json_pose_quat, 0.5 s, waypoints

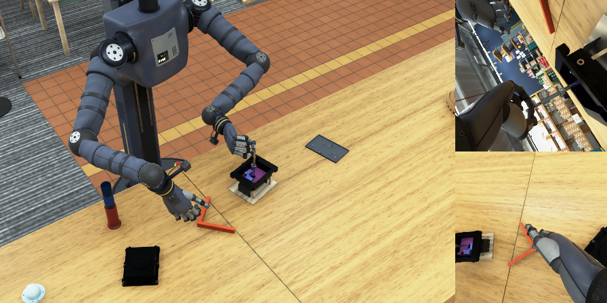R 554 -344 136, -30 72 -62, 75 -23 -62, 0, tips 65 96 80, 23 80 105, 5 84 111, -13 79 106, -32 68 91. L 614 -71 190, 89 43 -12, -44 90 -3, 0, tips 18 -41 105, 19 -55 107, 6 -45 63, -10 -43 56, -22 -42 51. Base. Camera 1418 -1171 1415, -48 56 -67, 76 65 -1
{"right": {"position": [0.554, -0.344, 0.136], "rotation": [0.431, -0.781, -0.448, -0.057], "gripper": 0.000, "thumb": [0.065, 0.096, 0.080], "index": [0.023, 0.080, 0.105], "middle": [0.005, 0.084, 0.111], "ring": [-0.013, 0.079, 0.106], "little": [-0.032, 0.068, 0.091]}, "left": {"position": [0.614, -0.071, 0.190], "rotation": [0.648, -0.177, 0.727, 0.140], "gripper": 0.000, "thumb": [0.018, -0.041, 0.105], "index": [0.019, -0.055, 0.107], "middle": [0.006, -0.045, 0.063], "ring": [-0.010, -0.043, 0.056], "little": [-0.022, -0.042, 0.051]}, "base": [0.000, 0.000, 0.000]}

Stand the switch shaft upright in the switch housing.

{"right": {"middle": [0.004, 0.084, 0.111], "ring": [-0.013, 0.078, 0.106]}, "left": {"position": [0.614, -0.070, 0.186], "rotation": [0.648, -0.177, 0.728, 0.140], "thumb": [0.021, -0.055, 0.096], "index": [0.022, -0.040, 0.097]}}
